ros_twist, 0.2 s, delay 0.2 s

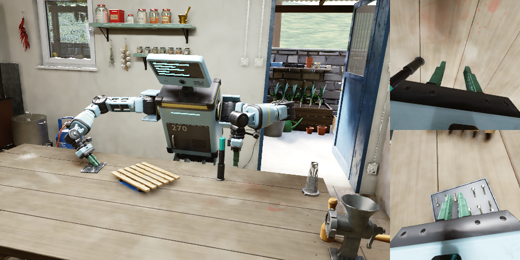R 342 -483 21, -6 66 -74, 100 9 0, 14. L 449 332 172, 0 0 -100, 100 0 0, 44. Base. Camera 1818 453 691, -94 -22 -26, -24 97 3

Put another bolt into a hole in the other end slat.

right_twist: {linear: {x: 0.002, y: 0.000, z: -0.002}, angular: {x: 0.00, y: 0.02, z: 0.02}}
right_gripper: {position: 0.014}
left_twist: {linear: {x: 0.000, y: 0.000, z: 0.000}, angular: {x: 0.00, y: 0.00, z: 0.00}}
left_gripper: {position: 0.044}
cmd_vel: {linear: {x: 0.000, y: 0.000}, angular: {z: 0.00}}
